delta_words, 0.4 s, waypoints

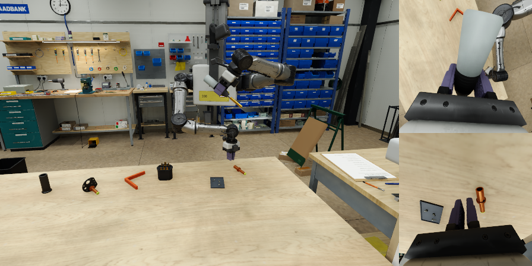R 189 601 1317, -3 100 -3, 87 4 49, 9. L 94 157 1097, -54 82 21, 36 0 93, 37. Base. Camera 689, 0 32 95, 100 1 0

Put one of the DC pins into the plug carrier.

R right 27 down 11 away 18 tipaway 1 ccw 4 tipright 1 open 1 L up 1 tipaway 0 close 37 B500500500
